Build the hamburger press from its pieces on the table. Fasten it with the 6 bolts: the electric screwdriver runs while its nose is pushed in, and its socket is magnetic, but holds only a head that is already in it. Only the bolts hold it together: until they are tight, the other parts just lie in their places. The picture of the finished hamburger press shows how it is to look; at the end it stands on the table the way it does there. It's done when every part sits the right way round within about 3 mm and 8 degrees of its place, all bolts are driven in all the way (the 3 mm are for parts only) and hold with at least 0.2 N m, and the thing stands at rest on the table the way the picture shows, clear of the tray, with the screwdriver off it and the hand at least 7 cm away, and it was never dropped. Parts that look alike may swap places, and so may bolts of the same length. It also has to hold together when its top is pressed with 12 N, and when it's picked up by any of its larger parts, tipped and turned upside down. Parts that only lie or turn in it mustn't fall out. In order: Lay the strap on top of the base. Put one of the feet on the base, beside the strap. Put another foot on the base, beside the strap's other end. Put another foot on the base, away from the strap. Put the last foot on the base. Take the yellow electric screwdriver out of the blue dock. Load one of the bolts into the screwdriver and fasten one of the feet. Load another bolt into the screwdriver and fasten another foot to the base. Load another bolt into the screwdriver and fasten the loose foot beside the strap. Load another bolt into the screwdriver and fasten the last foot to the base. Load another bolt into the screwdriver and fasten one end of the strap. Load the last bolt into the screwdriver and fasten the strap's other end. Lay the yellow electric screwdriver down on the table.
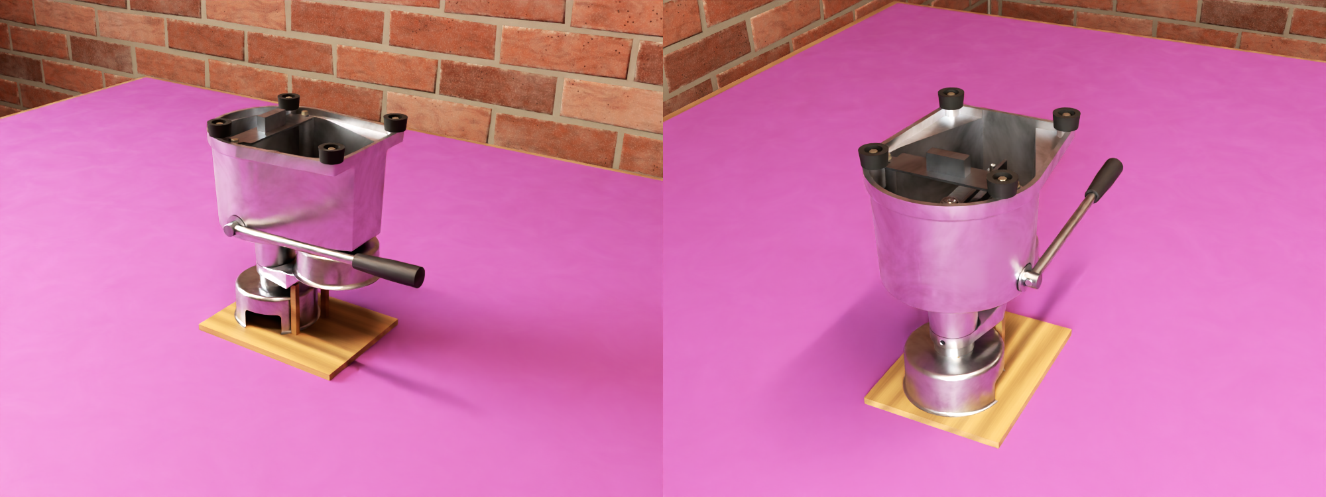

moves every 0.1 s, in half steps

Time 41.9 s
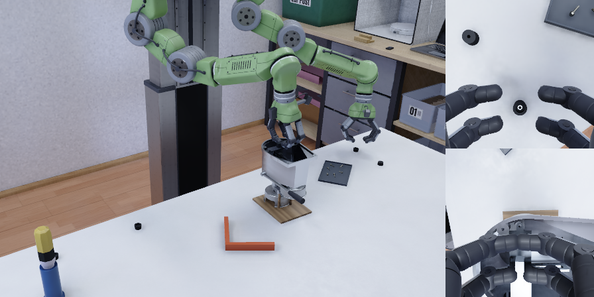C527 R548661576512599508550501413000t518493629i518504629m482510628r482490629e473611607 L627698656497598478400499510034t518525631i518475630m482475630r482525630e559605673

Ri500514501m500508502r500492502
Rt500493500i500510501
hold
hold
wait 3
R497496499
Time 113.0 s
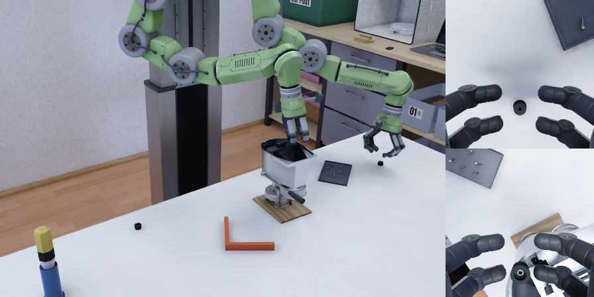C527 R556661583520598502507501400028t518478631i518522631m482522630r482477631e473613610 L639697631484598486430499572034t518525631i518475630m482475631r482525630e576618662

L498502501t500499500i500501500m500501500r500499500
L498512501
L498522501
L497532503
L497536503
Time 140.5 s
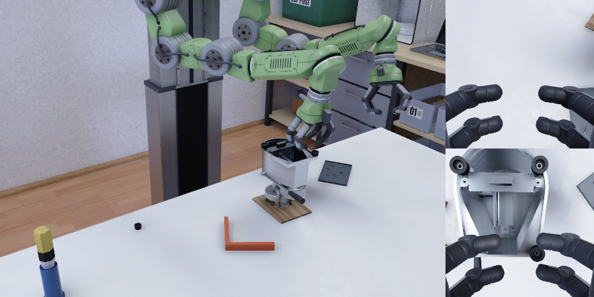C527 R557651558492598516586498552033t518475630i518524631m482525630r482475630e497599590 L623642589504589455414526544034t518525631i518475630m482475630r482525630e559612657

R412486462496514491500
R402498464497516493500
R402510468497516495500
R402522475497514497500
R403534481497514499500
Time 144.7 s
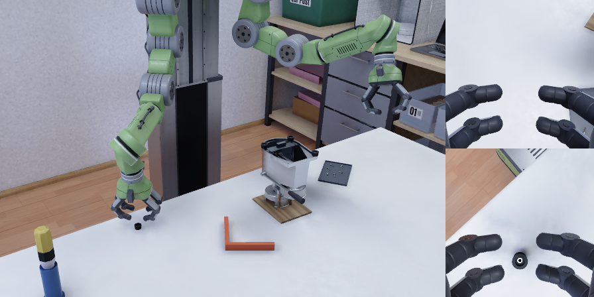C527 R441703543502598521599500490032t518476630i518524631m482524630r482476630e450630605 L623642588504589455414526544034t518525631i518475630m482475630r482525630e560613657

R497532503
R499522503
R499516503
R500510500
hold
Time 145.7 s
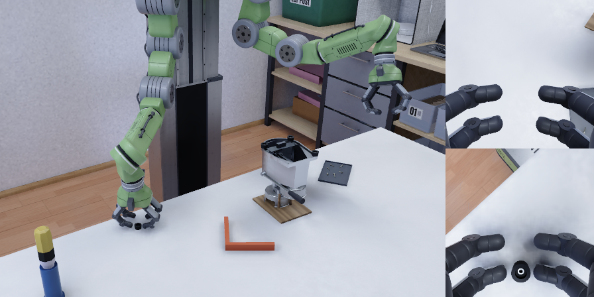C527 R441709543502598521599500490025t518479630i518521631m482521630r482479630e450632604 L623642588504589455414526544034t518525631i518475630m482475630r482525630e560613657

Rt500503500i500495500m500495500r500505500
Ri500495500m500495500r500505500
Rt500502500i500495500m500495500r500505500
Rt500503500i500495500m500495500r500505500
Rt500504500i500495500m500501500r500499500
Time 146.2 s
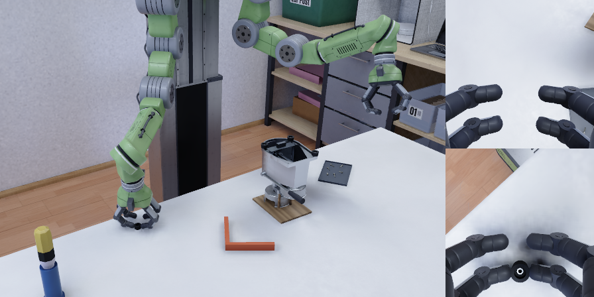C527 R441709543502598521599500490015t518483631i518514631m482516631r482484631e450632604 L623642588504589455414526544034t518525631i518475630m482475630r482525630e560613657

Rt500504500i500495500m500501500r500499500
Rt500504500i500495500
Rt500504500i500495500
Rt500504500i500495500
Rt500504500i500495500
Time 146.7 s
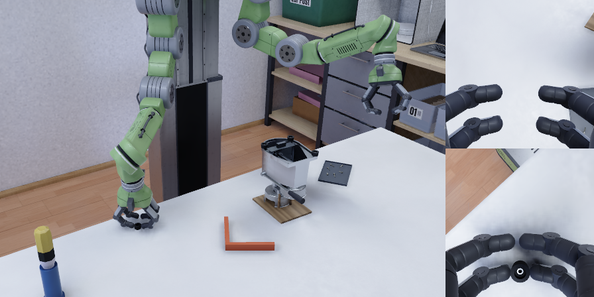C527 R441709543502598521599500490002t518489631i518507631m482518631r482482631e450632604 L623642588504589455414526544034t518525631i518475630m482475630r482525630e560613657

Rt500503500
Rt500503500
Rt500503500
Rt500504500
Rt500504500
Rt500500499i500498499m500498499r500502499
Rt500501497i500494496m500494497r500505497
Rt500504496i500490494m500491496r500509496
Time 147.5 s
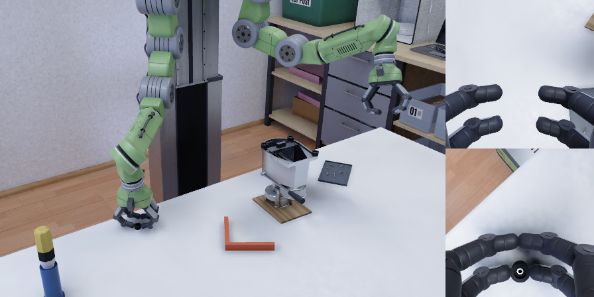C527 R441709543502598521599500490000t518492631i518505631m482517631r482483630e450632604 L623642588504589455414526544034t518525631i518475630m482475630r482525630e560613657

Rt500506496i500489493m500489495r500511495
Rt500506496m500490495
hold
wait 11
R501496502
R501492502
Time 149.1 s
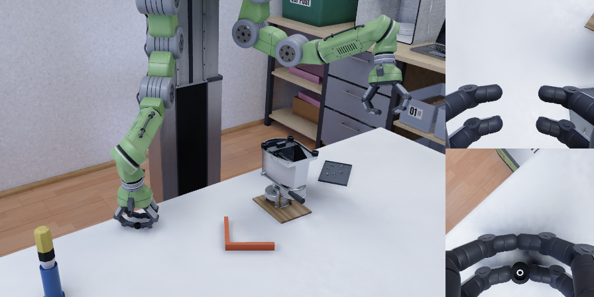C527 R441708543502598521599500490000t518492630i518504630m482515630r482485630e450632604 L623642588504589455414526544034t518525631i518475630m482475630r482525630e560613657

R503482501
R508472498
R521464497
R538458496502500499500
R557454494504500498500
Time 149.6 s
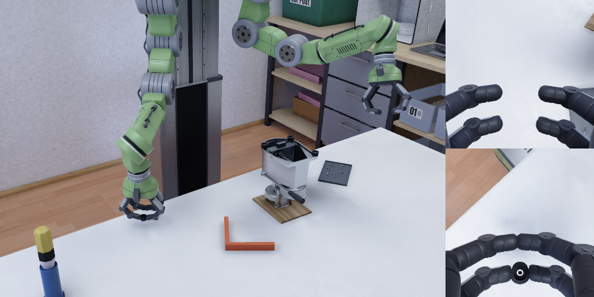C527 R447700542502598521599500490000t518492630i518504630m482515630r482485630e451629605 L623642588504589455414526544034t518525631i518475630m482475630r482525630e560613657

R574454494
R586454495504502498500
R590452500
R592452504503500497500
R591454506
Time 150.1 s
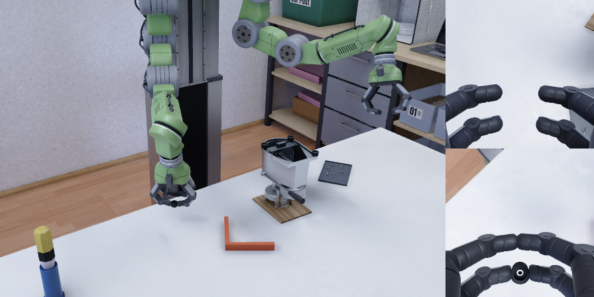C527 R470688541503597523599500489000t518492630i518504630m482515630r482485630e454623603 L623642588504589455414526544034t518525631i518475630m482475630r482525630e560613657

R592454508
R592452508500500496500
R592448504497502495500
R591448502496502495500
R589446501496502495500
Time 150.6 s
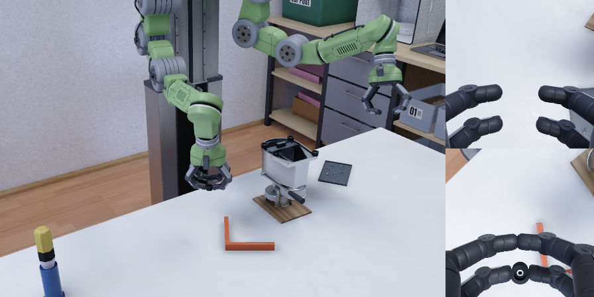C527 R494675542505598520599497489000t518492630i518504630m482515630r482485630e459616601 L623642589504589455414526544034t518525631i518475630m482475630r482525630e559613657

R589446501495502494500
R587446502495502494500
R587446502496502495500e530490479
R587448506
R587450512499500498500
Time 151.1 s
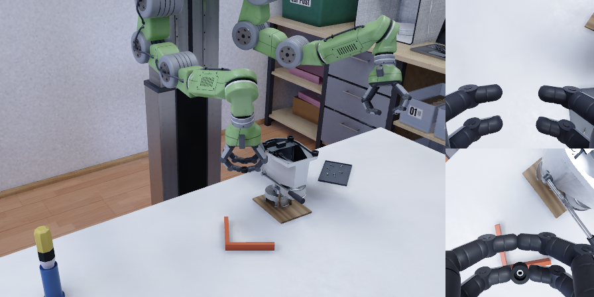C527 R518661543508598517599494487000t518492630i518504630m482515630r482485630e467611596 L623642588504589455414526544034t518525631i518475630m482475630r482525630e560614657

R587452521500500500500
R584456534503498503500
R576460540504498505500
R565464540504498505500
R546474534504498505500
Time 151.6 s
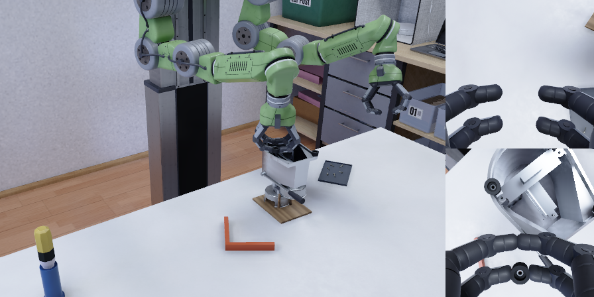C527 R538651552503598519599499489000t518492630i518504630m482515630r482485630e479601593 L623642589504589455414526544034t518525631i518475630m482475630r482525630e560614657

R530482526503498503500
R514490516
hold
R498498501
R498498501
hold
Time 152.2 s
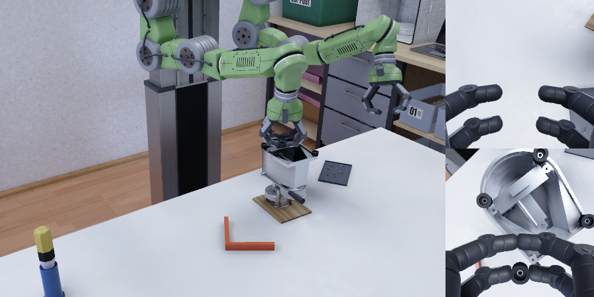C527 R541649554502598520599500489000t518492630i518504630m482515630r482485630e482599592 L623642589504589455414526544034t518525631i518475630m482475630r482525630e560614657

R498500501501500502500
hold
R496498502500500500500
R496498502
hold
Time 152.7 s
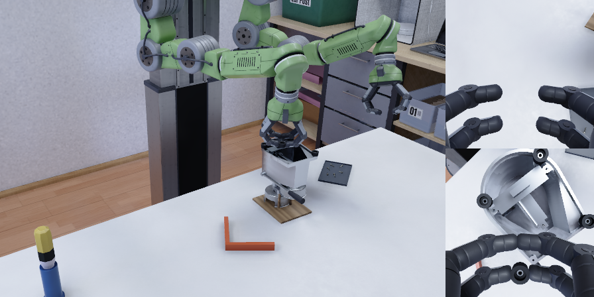C527 R541649554502598521599500489000t518492630i518504630m482515630r482485630e482598592 L623642589504589455414526544034t518525631i518475630m482475630r482525630e560614657

hold
hold
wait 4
R502504499
R511518495
R518532492
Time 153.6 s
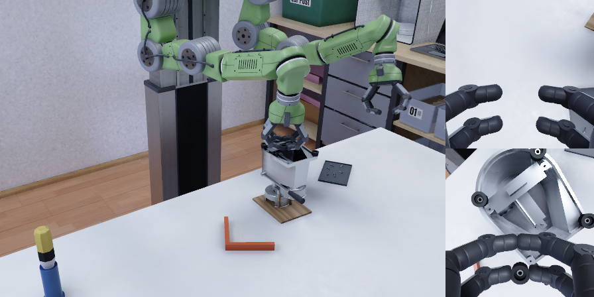C527 R543652554502598521599501489000t518492630i518504630m482515630r482485630e483599592 L623642589504589455414526544034t518525631i518475630m482475630r482525630e560614657

R521542488e520532486
R517542490497500499500 Le502500499
R508532494
R501516497
R495512503
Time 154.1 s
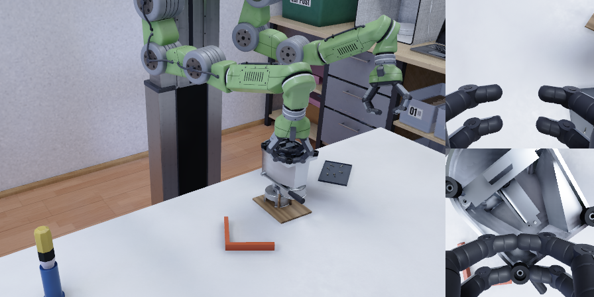C527 R546660552502598520599501489000t518492630i518504630m482515630r482485630e486605589 L623642588504589455414526544034t518525631i518475630m482475630r482525630e560614657

hold
hold
hold
hold
R498500501
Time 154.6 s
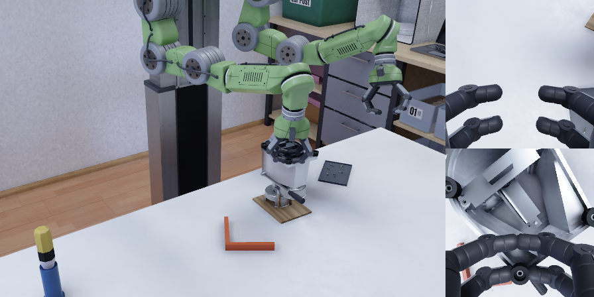C527 R546661552502598520599500489000t518493629i518503630m482514629r482485629e486606590 L623642589504589455414526544034t518525631i518475630m482475630r482525630e560614657

Ri500490494
Rt500505497
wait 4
Rt500502498i500496496m500494497r500506497
Rt500493500i500508499m500501499r500499499
Rt500486502i500518501m500507501r500494501
Rt500485503i500519501m500508501r500492501
Rt500491502i500514502m500508502r500492502
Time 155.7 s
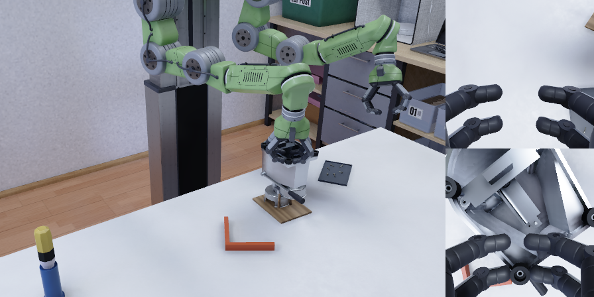C527 R546661552502598520599500489018t518482631i518515630m482519629r482481630e486606590 L623642589504589455414526544034t518525631i518475630m482475630r482525630e560614657

Rt500496500m500506502r500496501
Rt500499499m500505502
hold
Rr500501500
Rm500502501
Rm500501501
hold
Rm500500501
hold
hold
Rm500499501
hold
hold
hold
Rm500499500
hold
Rm500498500
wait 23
R496496500
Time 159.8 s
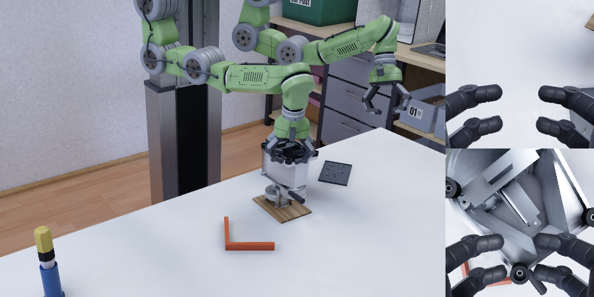C527 R546661552502598520599500489028t518478631i518522631m482522631r482478631e486606590 L623642589504589455414526544034t518525631i518475630m482475630r482525630e560614657

R497490499
R495480494
R491468486i500501500m500501500r500499500
R481460473497500497500t500497500i500503500m500504500r500497500
R466458461494500496500
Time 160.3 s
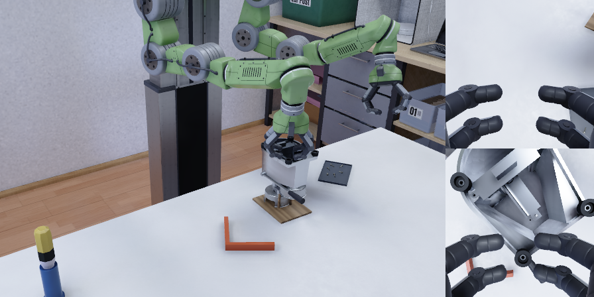C527 R544655549502598519599500489029t518477631i518522631m482522631r482478631e485602588 L623642589504589455414526544034t518525631i518475630m482475630r482525630e560614657

R451462446491502495500t500498500
R437468435489502496500
R427476428488502497500i500501500
R422480426488500497500
R418484428487500495500
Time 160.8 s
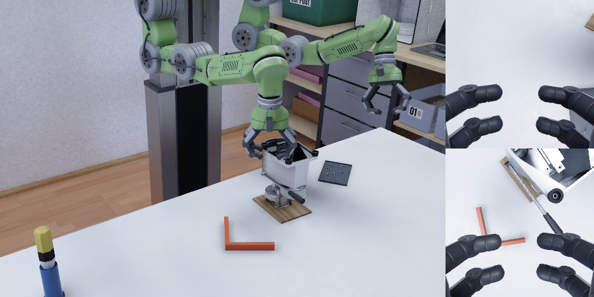C527 R528647531507599510599495489034t518475631i518525631m482525631r482475631e478601585 L623642589504589455414526544034t518525631i518475630m482475630r482525630e560614657

R418484428487502495500e469518481
R417484430487502495500
R418482432488502497500
R426480435488502497500
R435486444488502497500
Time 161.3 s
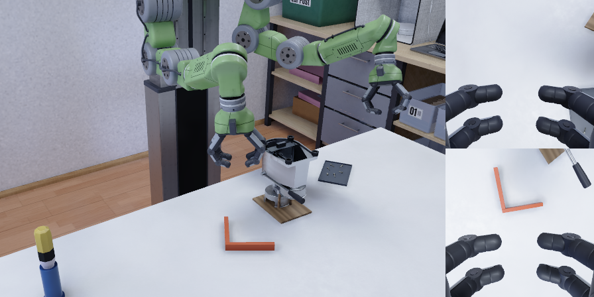C527 R508643512511599499599489488034t518475631i518525631m482525631r482475631e470604580 L623642588504589455414526544034t518525631i518475630m482475630r482525630e560615657

R449490457490500498500
R465494472493500499500
R480496485
hold
hold
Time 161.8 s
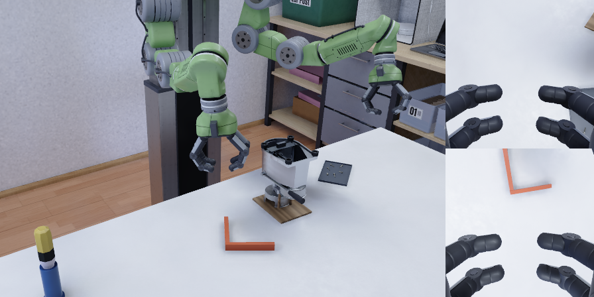C527 R499642504513599494598487488034t518475631i518525631m482525631r482475631e467605577 L623642588504589455414526544034t518525631i518475630m482475630r482525630e560615657

hold
hold
hold
B498501500
B489508500
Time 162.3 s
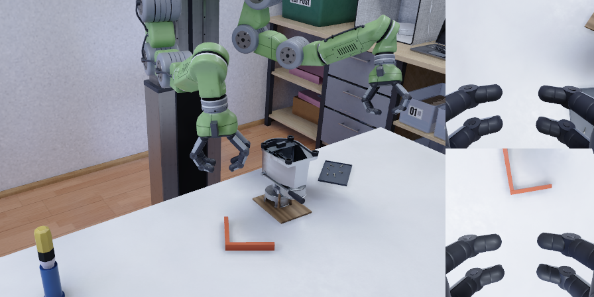C527 R500642505513599494598487488034t518475631i518525631m482525631r482475631e467605578 L623642589504589455414526544034t518525631i518475630m482475630r482525630e560615657

B477518500
B466526500
R502486519 B461529500
B462528500
B471522499
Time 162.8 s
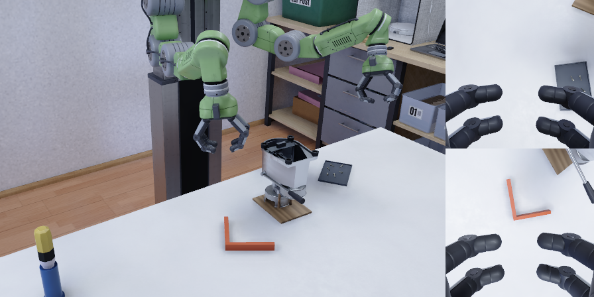C527 R501641529513599493598487489034t518475631i518525631m482525631r482475631e467605598 L624641613504589454414526544034t518525631i518475630m482475630r482525630e561615678

B484512499
hold
R497514479502500499500
hold
hold
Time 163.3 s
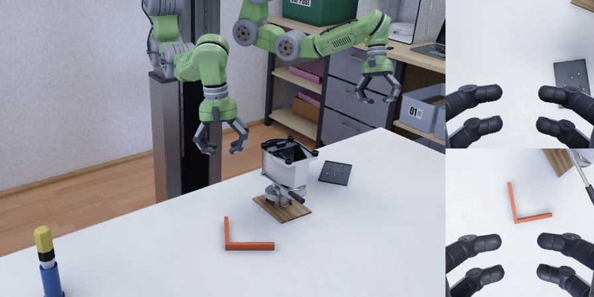C527 R500643528513599494598487488034t518475631i518525631m482525631r482475631e468605603 L624642612504590456414526544034t518525631i518475630m482475630r482525630e561615682

hold
hold
hold
hold
hold
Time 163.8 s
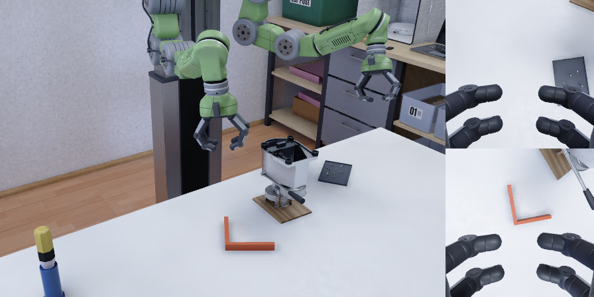C527 R501642530513599493598487488034t518475631i518525631m482525631r482475631e468605603 L624642614504589455414526544034t518525631i518475630m482475630r482525630e561615682

hold
hold
Rt500498501i500501501m500501501r500498501
Rt500490509i500511509m500510509r500489509
Rt500472516i500528516m500528516r500471516
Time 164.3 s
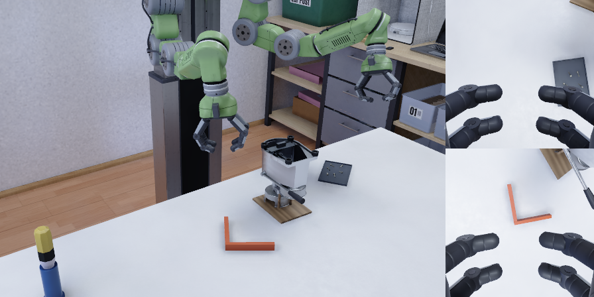C527 R500642530513599493598486488045t518469636i518530636m482530636r482470636e468605603 L624642614504589455414526544034t518525631i518475630m482475630r482525630e561615682

Rt500463515i500542515m500542515r500458515
Rt500465507i500538507m500538507r500462507
Rt500477500m500524500
Rt500488499
hold
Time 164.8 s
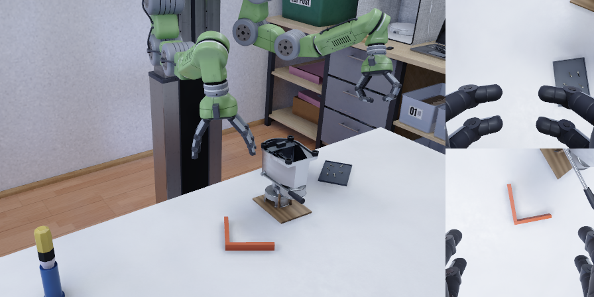C527 R501642530513599493598486488126t518427647i518573647m482574647r482427647e468605603 L624642614504589455414526544034t518525631i518475630m482475630r482525630e561615682

Rt500498500i500501500r500499500
hold
hold
hold
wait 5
R496500500499502498500t500506500i500494500m500494500r500506500
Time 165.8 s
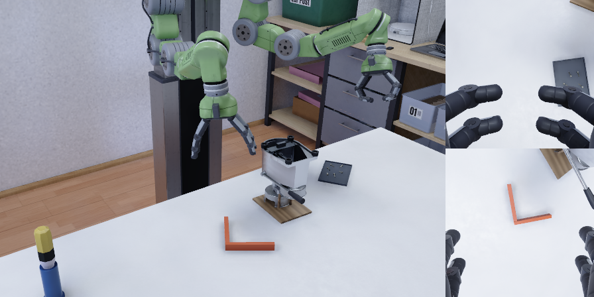C527 R501642530513599493598486488126t518426647i518574647m482574647r482426647e468605603 L624642614504589455414526544034t518525631i518475630m482475630r482525630e561615682

R488504497499508494500t500511500i500489500m500489500r500511500
R475510489500516485500t500512500i500489500m500488500r500511500
R462516485500524476500t500509499i500490499m500489499r500510499
R447520480498530468500t500506500i500489500m500489500r500511500
R436522477498536461500t500505500i500489500m500489500r500511500
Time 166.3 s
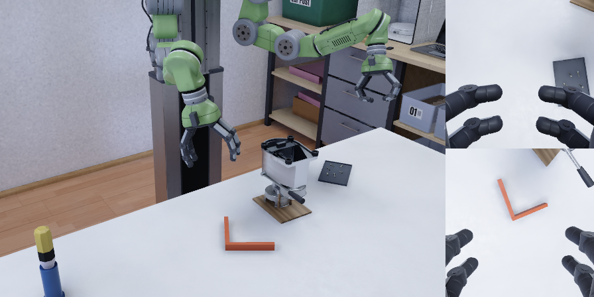C527 R492646526530595489590468470099t518441647i518557647m482556647r482443647e461609605 L624642614504589455414526544034t518525631i518475630m482475630r482525630e561615682

R431522475498542457500t500505500i500490500m500495500r500510500
R431522475497544455500t500506500i500496500m500495500r500504500
R432520476495542456500t500507500i500496500m500496500r500504500
R431520479493542457500t500498500i500497500m500496500r500503500
R431520479493542457500t500502500i500489500m500489500r500511500
